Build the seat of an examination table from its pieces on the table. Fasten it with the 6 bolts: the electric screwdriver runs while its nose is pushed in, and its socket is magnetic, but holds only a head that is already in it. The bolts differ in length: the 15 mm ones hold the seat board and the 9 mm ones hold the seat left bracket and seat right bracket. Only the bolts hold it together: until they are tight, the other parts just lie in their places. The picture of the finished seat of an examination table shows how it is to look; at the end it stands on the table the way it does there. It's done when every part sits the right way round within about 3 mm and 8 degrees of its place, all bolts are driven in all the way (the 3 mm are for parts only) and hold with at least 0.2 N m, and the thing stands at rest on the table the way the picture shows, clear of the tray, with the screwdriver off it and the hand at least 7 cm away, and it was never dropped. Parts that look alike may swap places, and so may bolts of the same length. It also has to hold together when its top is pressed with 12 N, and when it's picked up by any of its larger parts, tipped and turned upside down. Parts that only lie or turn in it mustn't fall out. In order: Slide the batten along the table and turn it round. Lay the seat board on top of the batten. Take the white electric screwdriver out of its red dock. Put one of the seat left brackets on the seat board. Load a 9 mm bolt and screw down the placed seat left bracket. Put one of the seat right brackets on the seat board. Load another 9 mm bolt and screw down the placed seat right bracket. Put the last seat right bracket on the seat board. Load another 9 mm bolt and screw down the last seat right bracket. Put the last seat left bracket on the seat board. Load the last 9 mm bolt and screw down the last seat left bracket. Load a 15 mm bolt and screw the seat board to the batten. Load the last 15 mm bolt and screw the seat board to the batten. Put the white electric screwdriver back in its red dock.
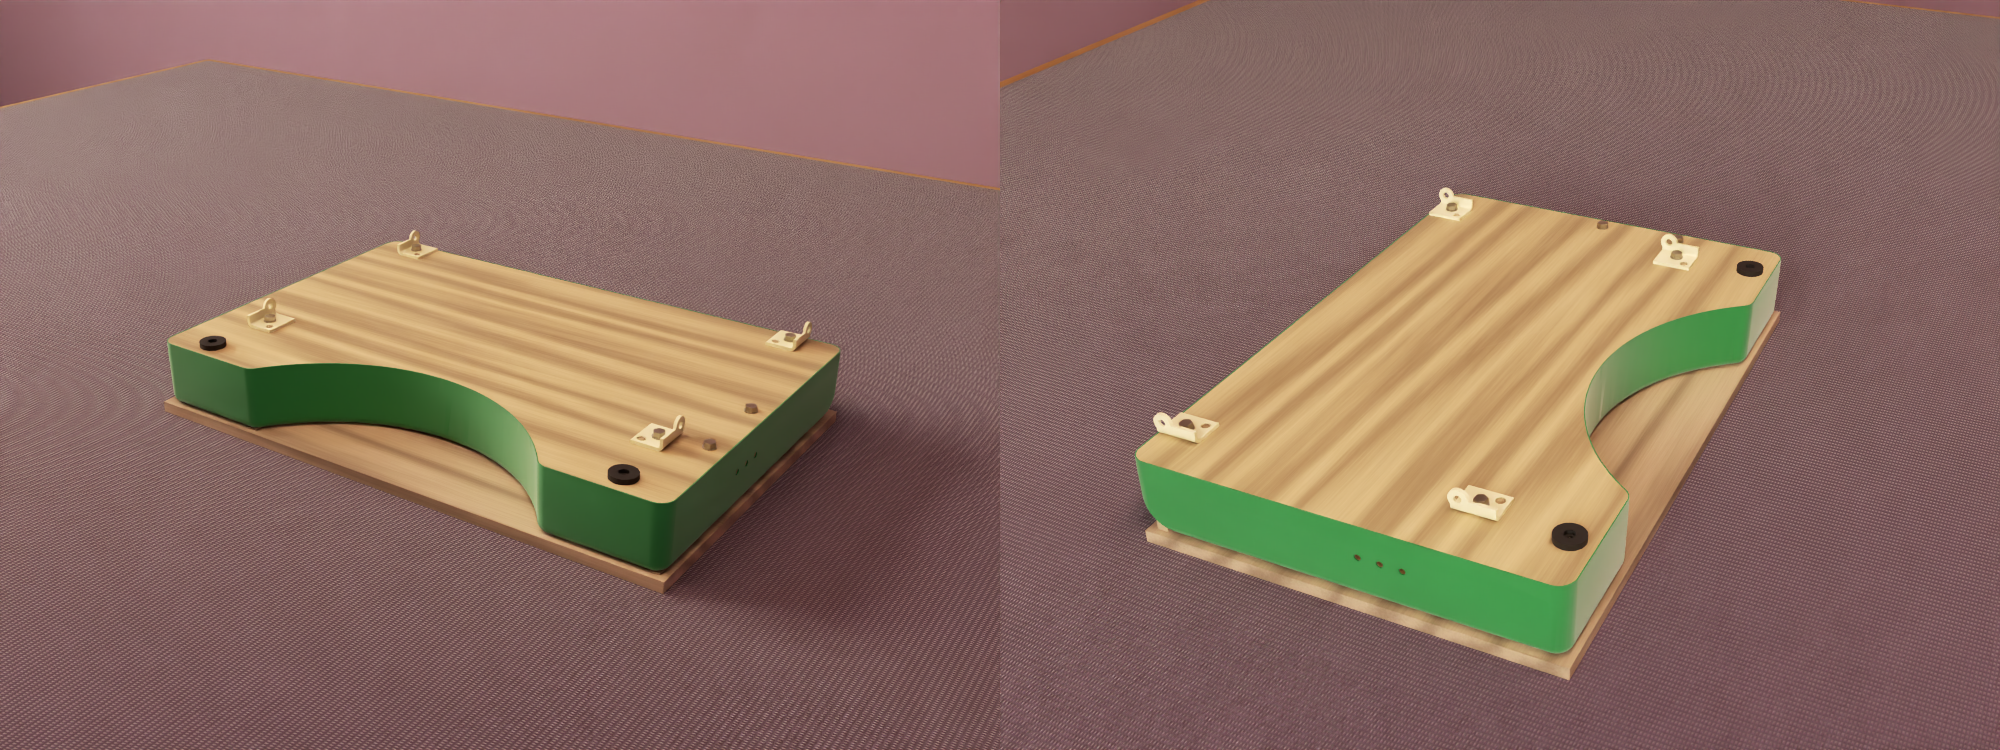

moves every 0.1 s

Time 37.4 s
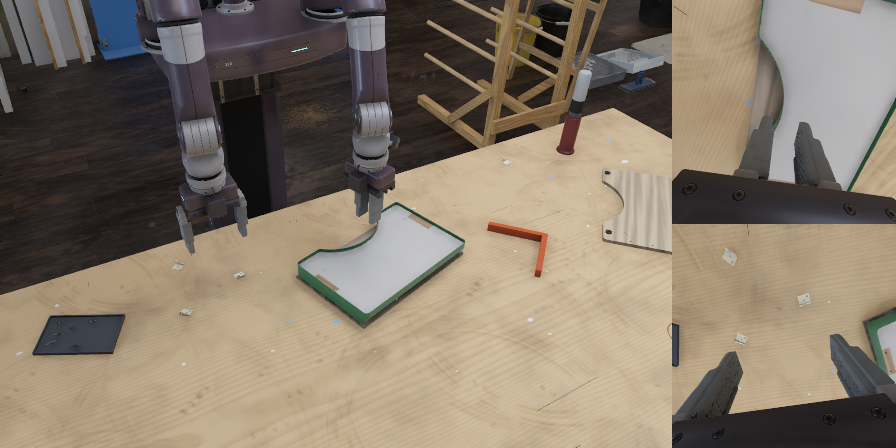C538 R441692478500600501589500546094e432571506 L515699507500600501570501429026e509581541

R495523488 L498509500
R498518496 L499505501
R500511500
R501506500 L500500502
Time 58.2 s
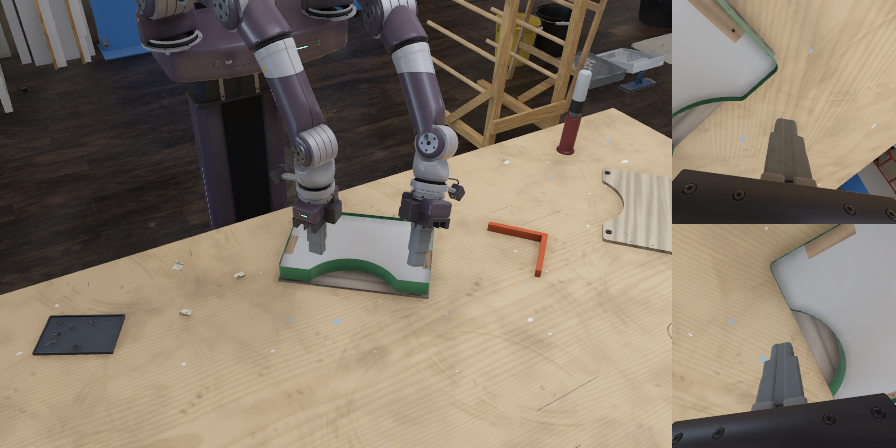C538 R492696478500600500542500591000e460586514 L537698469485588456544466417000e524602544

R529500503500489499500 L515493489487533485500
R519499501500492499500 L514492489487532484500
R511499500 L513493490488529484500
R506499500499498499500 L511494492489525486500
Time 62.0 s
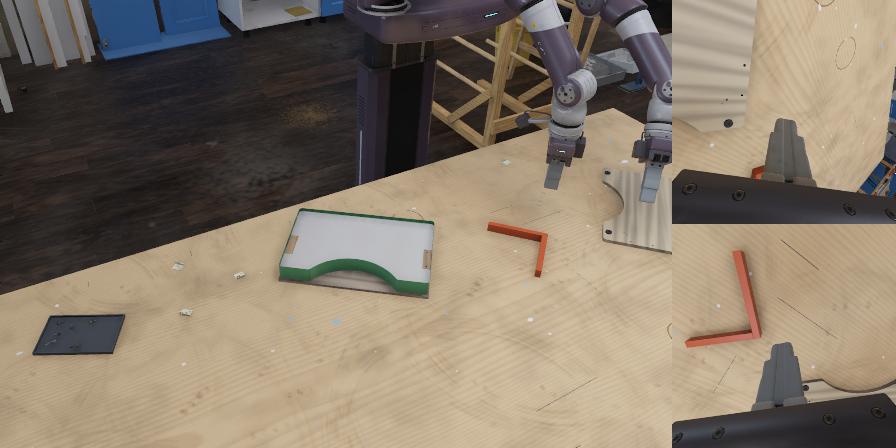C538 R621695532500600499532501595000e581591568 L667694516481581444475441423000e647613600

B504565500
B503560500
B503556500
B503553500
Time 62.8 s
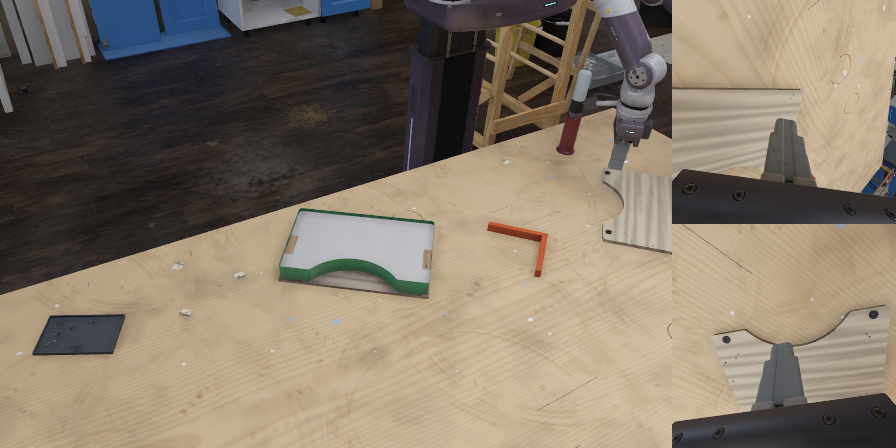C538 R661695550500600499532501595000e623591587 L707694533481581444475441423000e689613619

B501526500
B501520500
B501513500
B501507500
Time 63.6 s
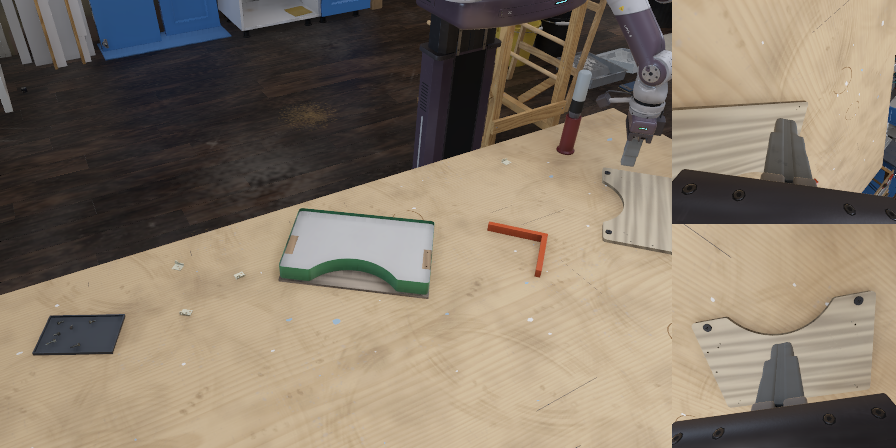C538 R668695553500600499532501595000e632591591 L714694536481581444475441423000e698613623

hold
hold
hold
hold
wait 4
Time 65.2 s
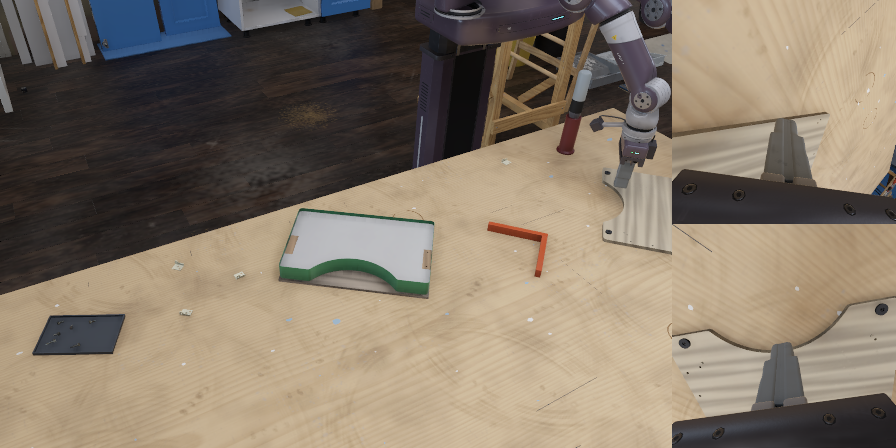C538 R668712553500600499532500595000e633607590 L714711537481581444475441423000e698629623

R499510501 L499509501
hold
hold
hold
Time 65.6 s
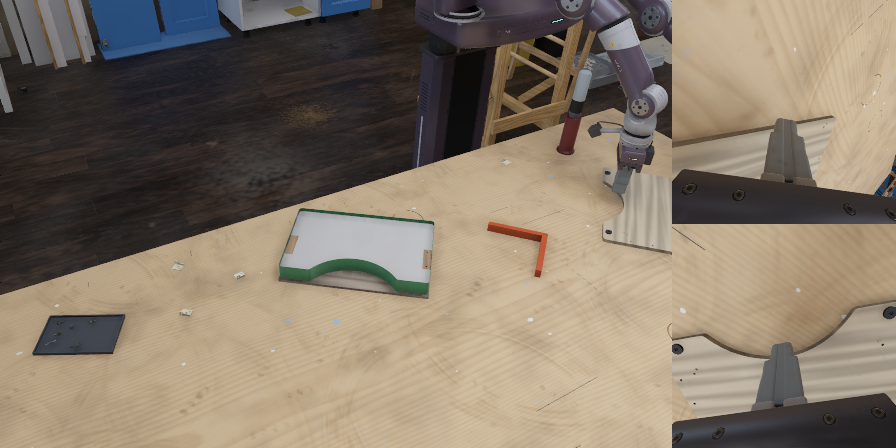C538 R668715553500600499532501595000e633610590 L714714536481581444475441423000e697633623

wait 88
R499498501
hold
hold
Le501497498
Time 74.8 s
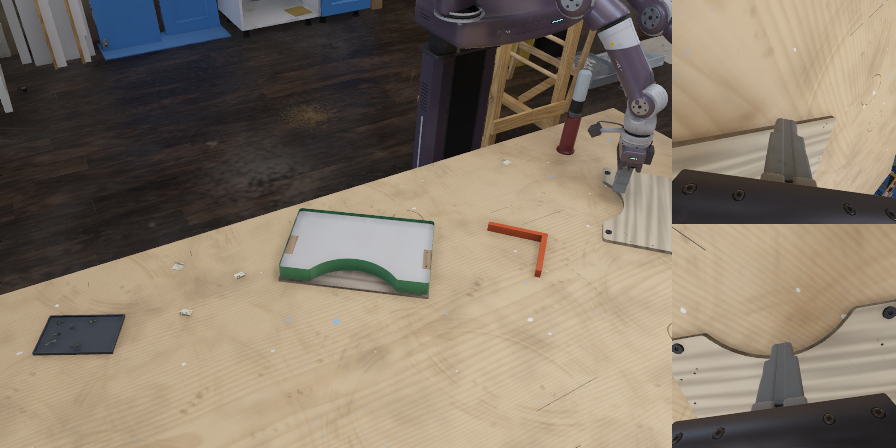C538 R668714553500600499532501595000e633609590 L714714536481581444475441423000e697633623

hold
hold
Re498506502
hold
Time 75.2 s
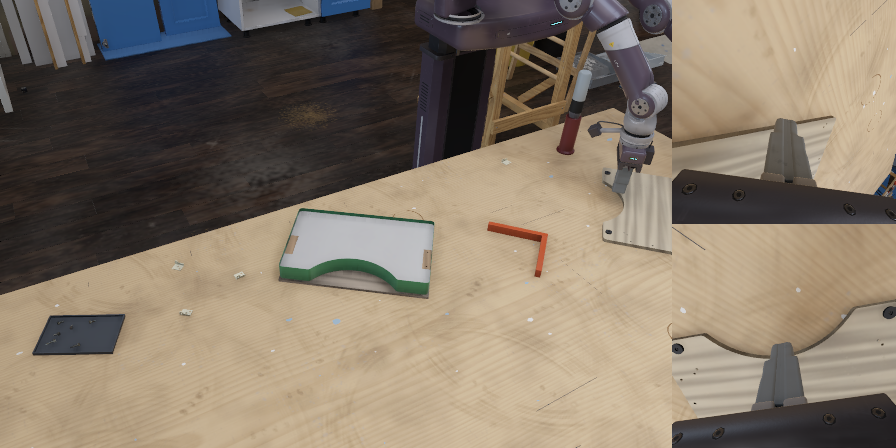C538 R668715553500600499532501595000e632610591 L714714536481581444475441423000e698631622

hold
R499499501e498506501
hold
hold
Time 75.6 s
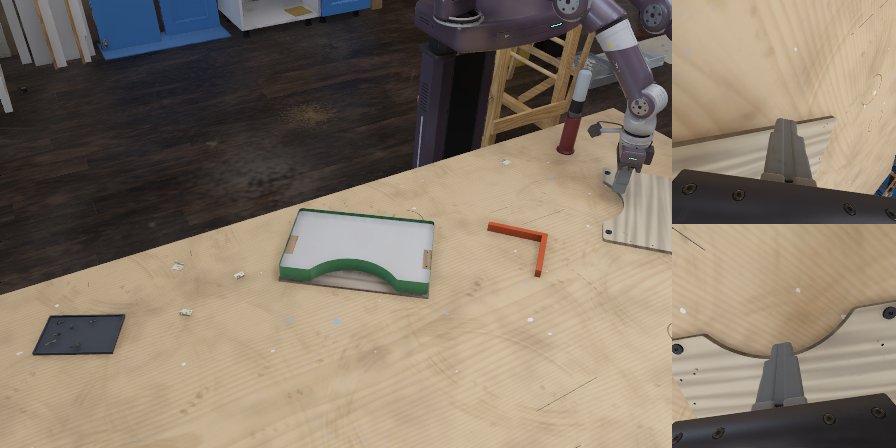C538 R668714553500600499532501595000e632611592 L714714536481581444475441423000e698631622

hold
hold
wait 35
R499501500 L498500502
R499506499 L498505501
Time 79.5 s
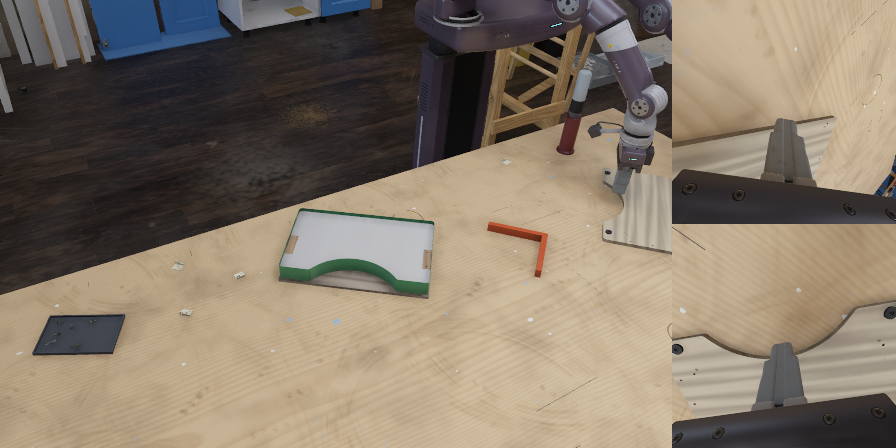C538 R668715553500600499532501595000e632612591 L714714536481581444475441423000e698631622

R499510499 L497510500
R500512498 L498513500
R500512498500500500500 L498513501500500499500
R501510500 L498510502
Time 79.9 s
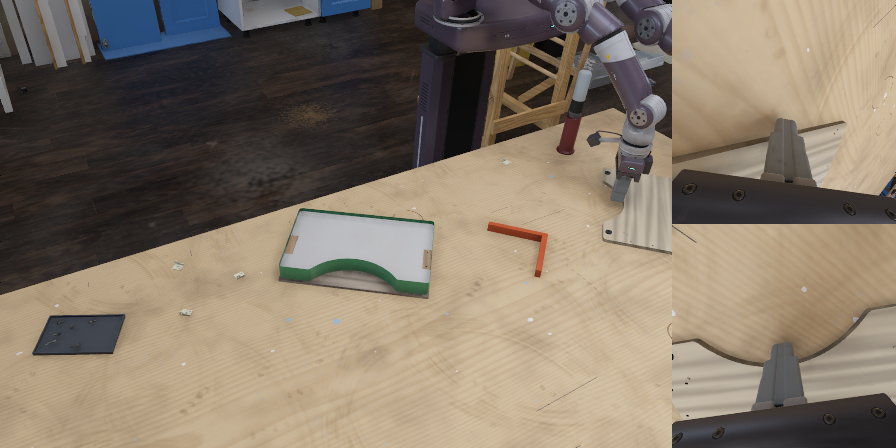C538 R668721552500600500532500595000e632618591 L713720536481581445475442423000e697639623

R501508501 L498507502
R501505500 L498505502
R500504501 L497503502
hold
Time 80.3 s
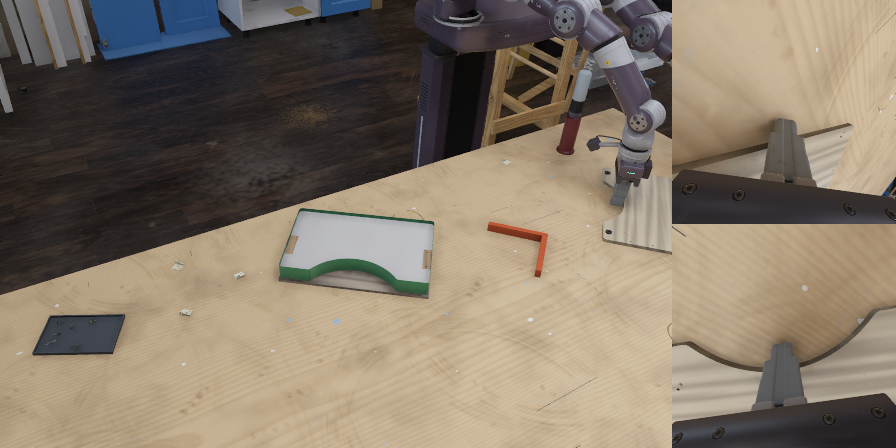C538 R669723552500600500532500595000e632622591 L713723536481581444475441423000e696644624

hold
hold
hold
R501499500 L497498503
R502499499 L495498503
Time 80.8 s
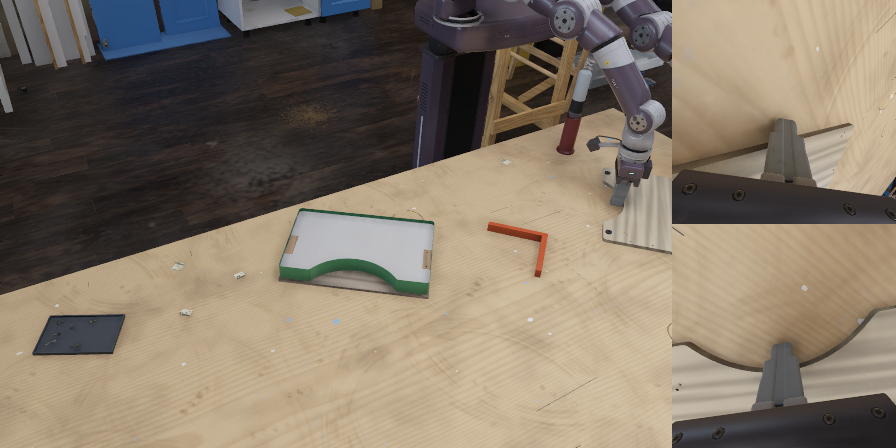C538 R669723551500600500532500595000e632622591 L713723536481581444475441423000e696644624

R502499499 L495498503
R502499499 L495499503
R503499499
L495499503
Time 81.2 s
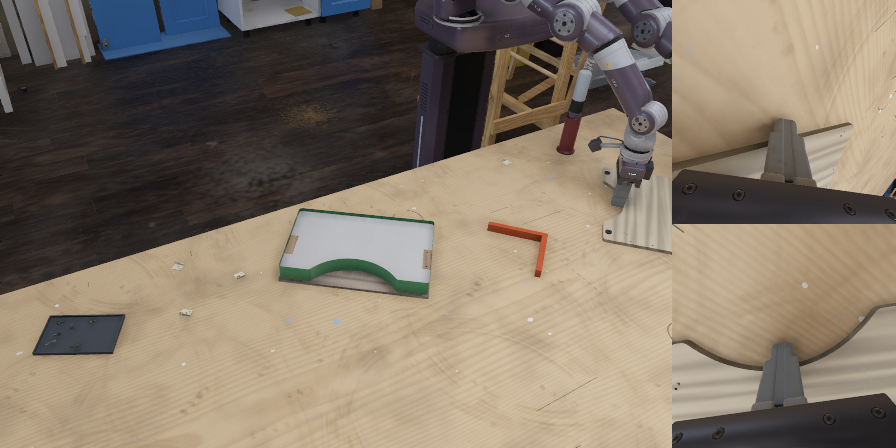C538 R669724551499600500532500595000e632623591 L712722536483581444475441423000e696642624

hold
hold
hold
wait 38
R503499499499499499500 L493499505501500501500
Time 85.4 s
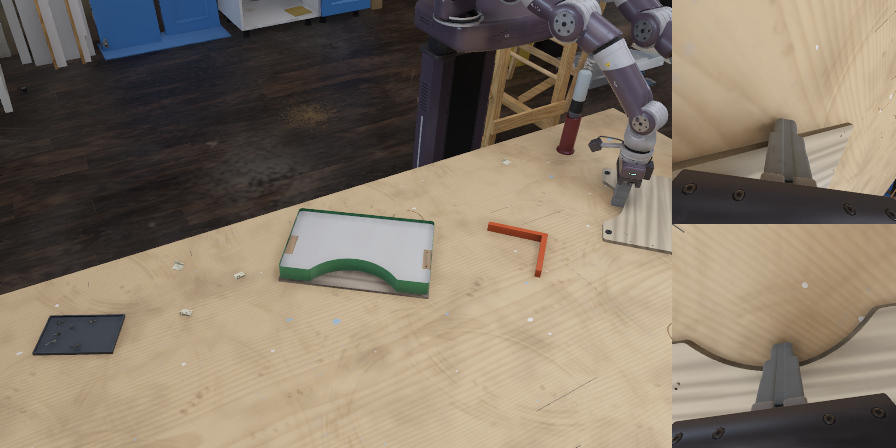C538 R669724551499600500531500595000e632624591 L712722536483581444475441423000e696641624

R503499498499498499500 L491499507502499501500e497492499
R501498499499496498500 L489500511505497501500
R499498499499495498500 L487500514507496500500e493484497
R497498499499493498500 L485501516508495500500
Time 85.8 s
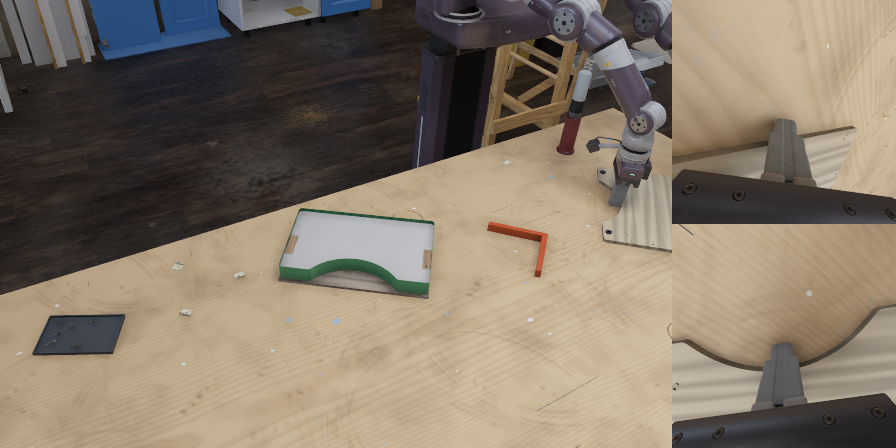C538 R668724552498600501525500597000e632623591 L712722539489584447479446418000e694635623

R497498499499492498500 L484502516509494501500
R496498500499492498500 L483503518510493501500
R496496500499492498500 L483501518510493501500
R496496500499492497500 L482502518510493502500
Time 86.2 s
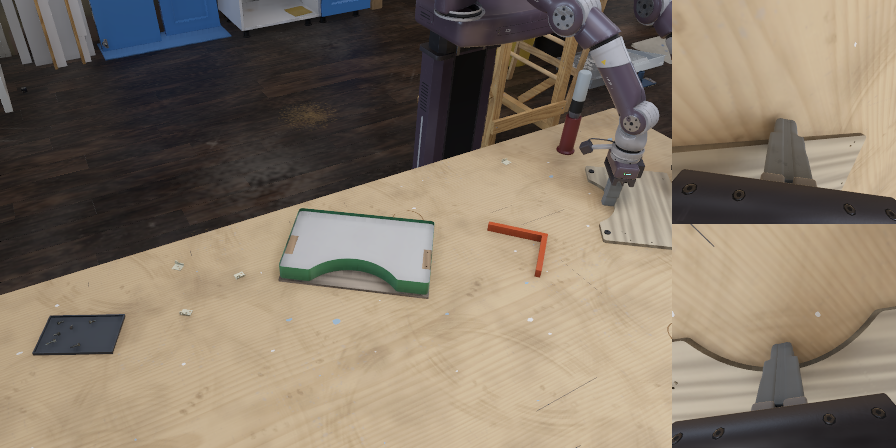C538 R664724553498600501513499599000e631620590 L709722545497590457489457411000e691625620

R497496500499492497500 L483501518510493502500
R498496500498491497500 L483501518510493502500
R499495500498491498500 L482502517510493503500
R500495500499491498500 L482501517510493503500
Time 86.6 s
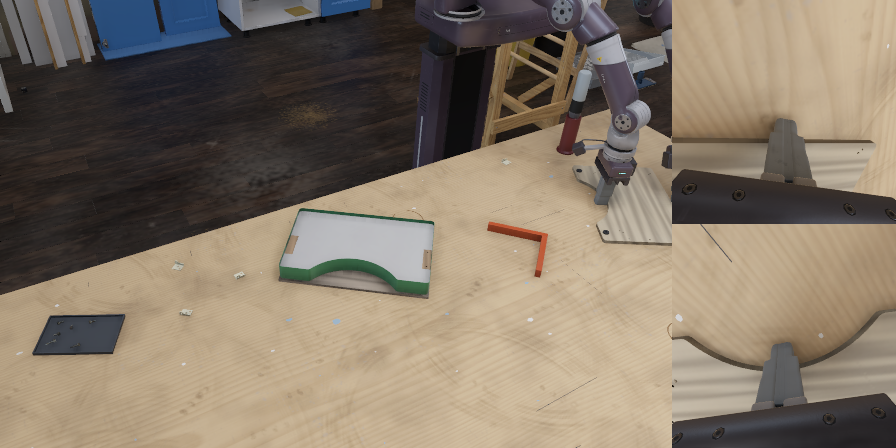C538 R659724554497600500500500600000e629616590 L705722551502595468500468405000e688619617

R500496500499492497500 L483501517510493503500
R501496500499492496500 L483501517510493503500
R501496501499491497500 L483500517510492504500
R501496501499491497500 L483501518510492504500
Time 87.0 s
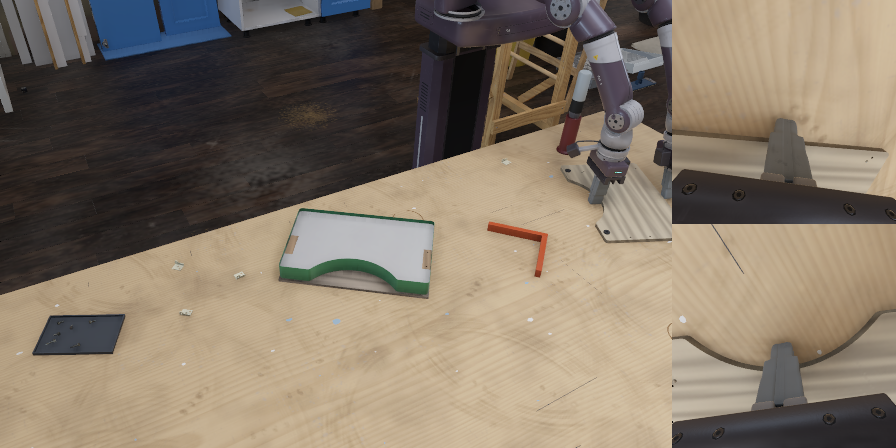C538 R656724555498600500488499599000e628614589 L702723558505598481512480403000e685616616

R501496501499492497500 L482501518509492504500
R501497500499492497500 L482501518509492505500
R501496501500491497500 L481501517509492505500
R501496502500492498500 L482501514508493505500
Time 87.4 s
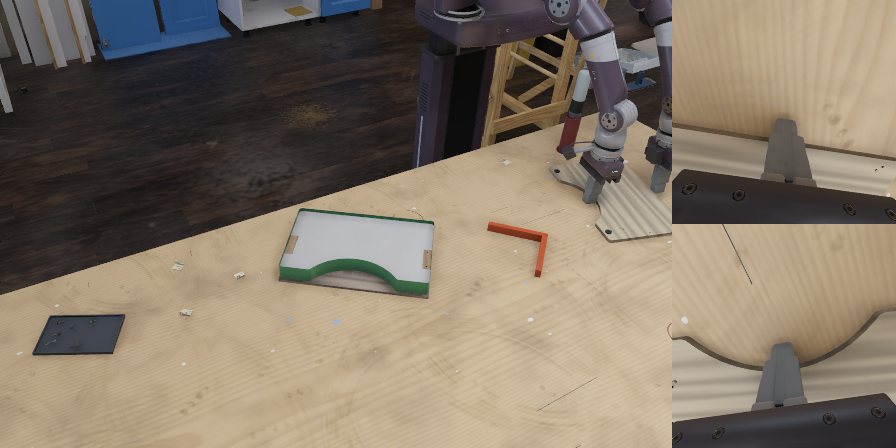C538 R653724555498600500476499597000e627612589 L698723565504600494524493403000e683615615

R502496500499494497500 L483501512507494504540
R504497500499495497500 L485500509505496504540
L487500507503497504540
R508497501500499498500 L490500503501499503527
